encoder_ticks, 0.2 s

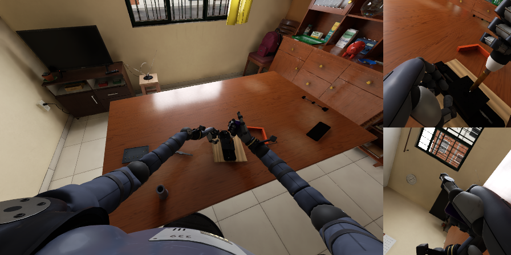R joints 27 31 -45 68 -5 47 142, 574 -95 209, -9 96 26, 99 7 11, 0, tips 65 96 78, 21 39 82, 5 37 78, -11 34 72, -28 41 72. L joints 33 5 -40 55 82 -36 -2, 589 -82 48, -21 -79 -57, -97 26 0, 3, tips 17 -34 106, 18 -60 108, 6 -43 74, -10 -41 66, -21 -39 60. Torso joints 748. Base. Head 9 50. Camera 126 12 695, 63 10 -77, 16 -99 0
2360,2404,1533,2819,1991,2588,3667,0,65,96,78,21,39,82,5,37,78,-11,34,72,-28,41,72,2421,2109,1598,2676,2978,1635,2030,3,17,-34,106,18,-60,108,6,-43,74,-10,-41,66,-21,-39,60,748,0,0,2048,2154,2617

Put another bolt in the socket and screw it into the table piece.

2356,2405,1534,2822,1994,2582,3670,0,64,95,80,21,40,76,5,39,72,-11,36,67,-28,41,71,2421,2109,1598,2675,2978,1635,2029,2,18,-34,106,18,-60,108,7,-44,74,-10,-41,66,-21,-39,60,748,0,0,2048,2153,2617
